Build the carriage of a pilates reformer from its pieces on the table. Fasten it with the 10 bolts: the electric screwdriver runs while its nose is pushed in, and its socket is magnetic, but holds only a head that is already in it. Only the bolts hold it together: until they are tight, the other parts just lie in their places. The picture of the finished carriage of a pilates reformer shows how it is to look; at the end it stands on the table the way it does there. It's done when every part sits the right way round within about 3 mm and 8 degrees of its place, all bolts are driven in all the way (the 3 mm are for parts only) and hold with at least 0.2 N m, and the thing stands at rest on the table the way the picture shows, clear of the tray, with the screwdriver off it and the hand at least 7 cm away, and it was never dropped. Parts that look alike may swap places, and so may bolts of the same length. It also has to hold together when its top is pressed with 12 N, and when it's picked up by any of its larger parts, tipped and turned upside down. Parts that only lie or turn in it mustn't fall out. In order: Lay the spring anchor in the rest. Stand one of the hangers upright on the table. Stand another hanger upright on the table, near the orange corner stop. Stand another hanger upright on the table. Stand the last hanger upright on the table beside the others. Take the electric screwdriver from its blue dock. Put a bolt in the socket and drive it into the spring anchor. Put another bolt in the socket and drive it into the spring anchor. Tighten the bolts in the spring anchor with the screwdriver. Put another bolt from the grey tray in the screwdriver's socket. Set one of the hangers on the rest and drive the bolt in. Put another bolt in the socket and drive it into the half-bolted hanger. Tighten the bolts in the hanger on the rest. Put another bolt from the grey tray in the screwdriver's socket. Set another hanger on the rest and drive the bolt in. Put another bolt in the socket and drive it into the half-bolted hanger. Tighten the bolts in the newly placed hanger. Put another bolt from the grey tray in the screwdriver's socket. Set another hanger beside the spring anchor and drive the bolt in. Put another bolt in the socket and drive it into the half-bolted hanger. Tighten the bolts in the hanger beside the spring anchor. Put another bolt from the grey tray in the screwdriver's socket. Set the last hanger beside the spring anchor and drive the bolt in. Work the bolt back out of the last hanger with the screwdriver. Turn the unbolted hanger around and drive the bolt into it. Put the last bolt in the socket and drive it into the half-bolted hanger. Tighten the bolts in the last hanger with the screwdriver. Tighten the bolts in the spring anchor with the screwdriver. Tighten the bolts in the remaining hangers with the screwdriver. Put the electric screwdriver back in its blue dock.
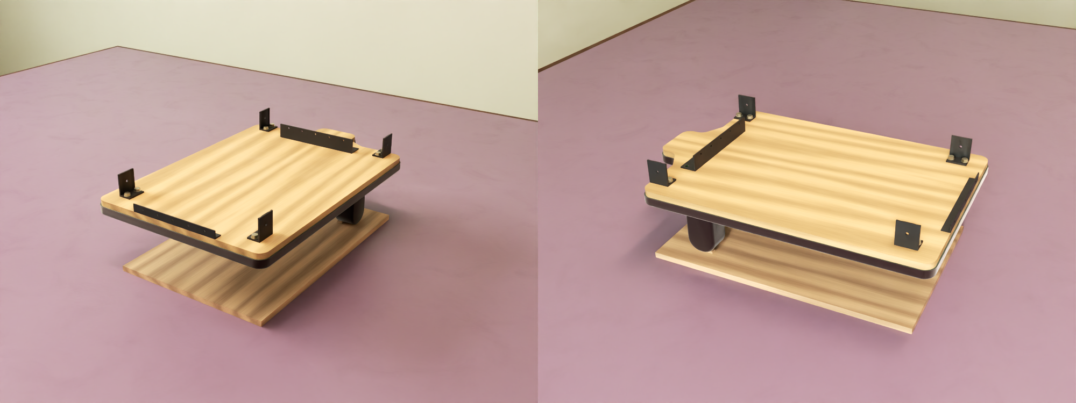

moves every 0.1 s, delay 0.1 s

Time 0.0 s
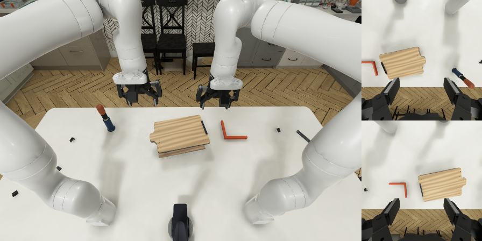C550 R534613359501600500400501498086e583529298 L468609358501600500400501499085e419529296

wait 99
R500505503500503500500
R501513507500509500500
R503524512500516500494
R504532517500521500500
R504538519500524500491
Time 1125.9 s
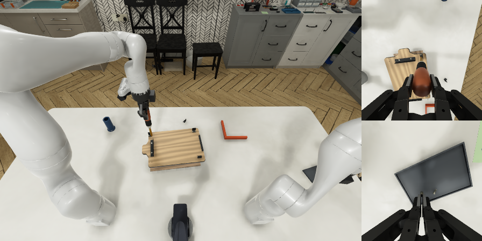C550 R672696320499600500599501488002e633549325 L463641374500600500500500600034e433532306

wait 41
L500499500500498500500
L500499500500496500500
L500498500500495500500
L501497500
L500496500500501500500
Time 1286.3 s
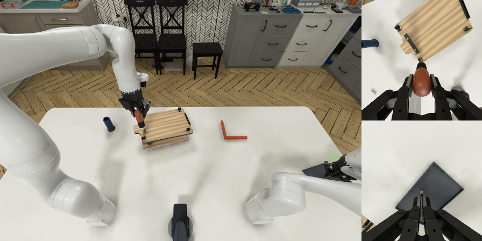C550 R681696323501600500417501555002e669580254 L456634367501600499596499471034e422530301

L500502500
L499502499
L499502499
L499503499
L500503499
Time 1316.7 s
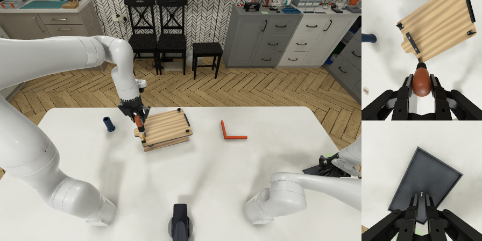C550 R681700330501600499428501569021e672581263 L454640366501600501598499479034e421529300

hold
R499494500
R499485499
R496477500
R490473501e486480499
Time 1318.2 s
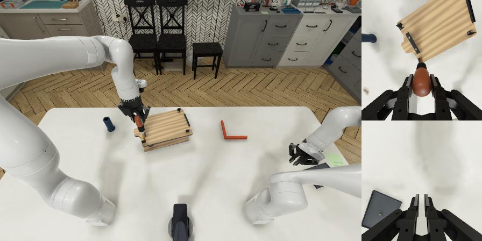C550 R637685338493600495431499573011e660561280 L454640366501600501598499479034e421529300

R447495510498501504500e489490532
R447495509498501504500
R448495510498502504500
R447495511499502504500e487494535
R447495512498502505500
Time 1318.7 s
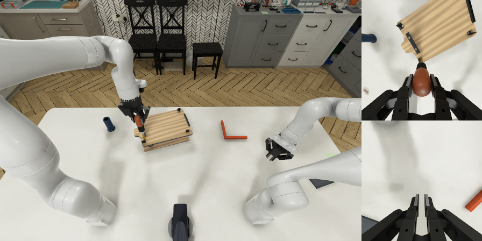C550 R609683343487599491434498575011e654556299 L454640366501600501598499479034e421529300

R446494512498502506500e487498537
R446495512497503506500
R446496511497503506500
R445496511497503507500
R445494510497503508500e486506535
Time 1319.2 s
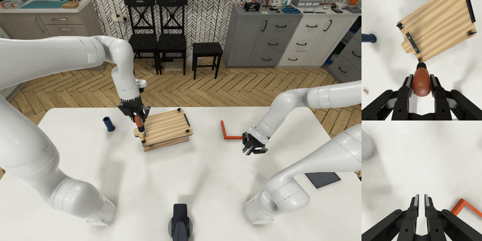C550 R580680349479597487438497578011e645555319 L454640366501600501598499479034e421529300

R446494510496504508500
R447495512496504508500
R447495512495504509500
R446495511495505510500e488516534
R445494510495505510500
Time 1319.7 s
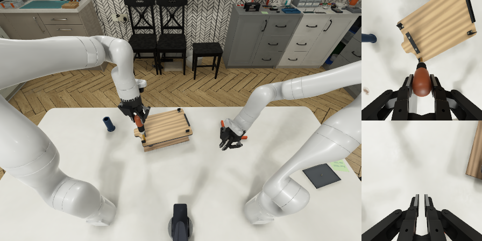C550 R552677355465592482444495583011e637560339 L454640366501600501598499479034e421529300

R445494511495505510500
R447494511495505510500
R447494511495505510500
R448493510495505510500
R448494510495506510500e483521527
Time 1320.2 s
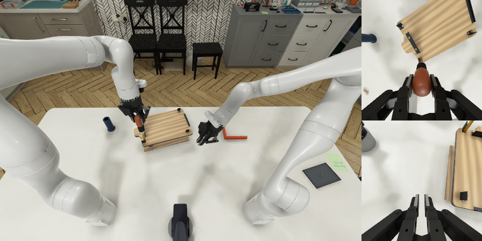C550 R523674360449583477453495588011e629569356 L454640366501600501598499479034e421529300

R448495511495506510500
R446494511495505510500
R446494512495505510500
R446495511495505510500
R447496512495506510500e475527524
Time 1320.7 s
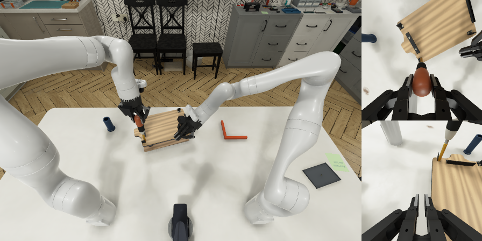C550 R498671365435571475461496592011e618582371 L454640366501600501598499479034e421529300

R447497510495506510500
R453502507496505508500
R461510503497503505500
R472515500499502503500
R482517499
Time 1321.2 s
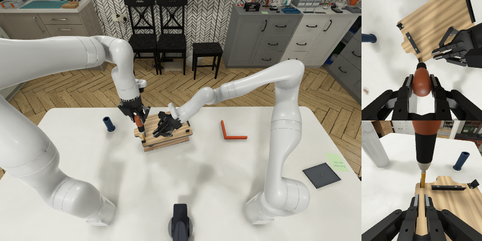C550 R469672369422558475469500595011e603596383 L454640366501600501598499479034e421529300

R491512499
hold
hold
hold
hold
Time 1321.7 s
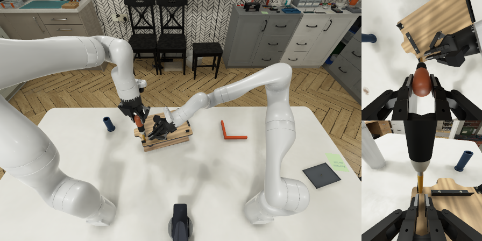C550 R464677369421557476470500595011e598600385 L454640366502600501598499479034e421529300

hold
hold
hold
hold
hold
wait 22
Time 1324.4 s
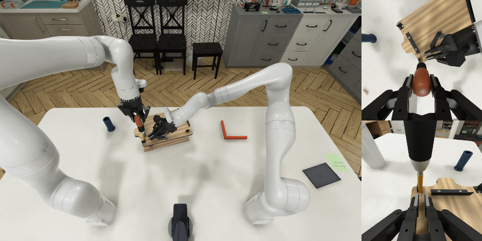C550 R464677369421557476470499595011e598600385 L454640366502600501598499479034e421529300

hold
hold
hold
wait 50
R500502500
R500505500
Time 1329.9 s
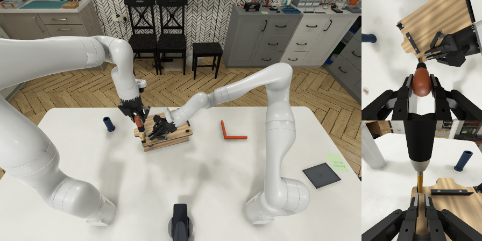C550 R464677369421557476470499595011e598600385 L454640366502600501598499479034e421529300

R499507500
R499505500
R500503500
R500502500
R500502500
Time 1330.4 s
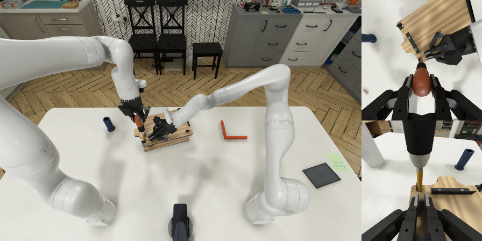C550 R464679369421557476470499595011e598602386 L454640366502600501598499479034e421529300

hold
hold
hold
hold
hold
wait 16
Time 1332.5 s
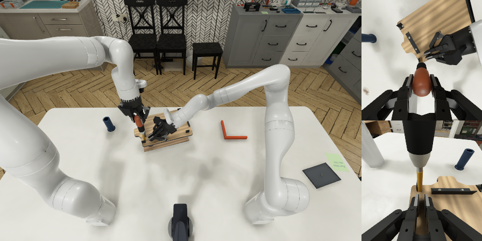C550 R464679369421557476470499595011e598602386 L454640366501600501598499479034e421529300

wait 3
L500497500500497500500
R500502499 L500497500501494500500
L500496500501492499500
L500496501500493499500
R501502499 L501495501500500500500
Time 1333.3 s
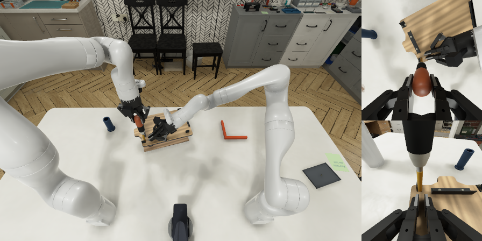C550 R464679369421556476470499596011e598602386 L454640365502600502599499488034e421529299

R500503499 L501495500501505500500
R500504499 L500494500501500500500
L500494501500494499500
R501505498 L500494501500499499500
L501493500500506500500
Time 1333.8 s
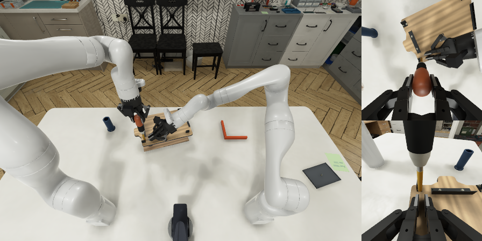C550 R464679369421556476470499596011e598602386 L454640366501600502599499490034e421529299

L500493500500501500500
L499494500500494499500
R500507498 L499495500500499500500
L501495500500506500500
L501494501500501500500
